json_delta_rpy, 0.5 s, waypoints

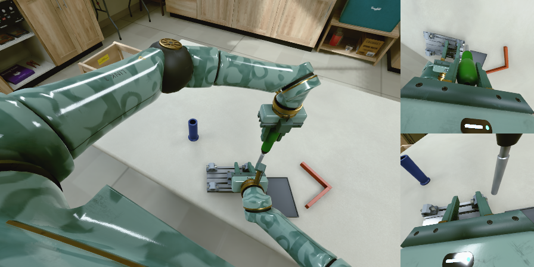R 488 78 61, 76 44 -47, 50 -86 0, 39. L 525 31 229, 1 0 -100, 50 -86 0, 36. Base. Camera 99 38 718, 53 31 -79, 50 -87 0

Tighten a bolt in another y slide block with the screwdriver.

{"right": {"position": {"x": 0.2, "y": -0.6, "z": -1.0}, "rotation": {"roll": 0.0, "pitch": 0.2, "yaw": -0.1}}, "left": {"position": {"x": -7.7, "y": 9.3, "z": -3.2}, "grip": 0.24}, "base": {"forward": 0.0, "left": -0.1, "turn_left": 0.0}}
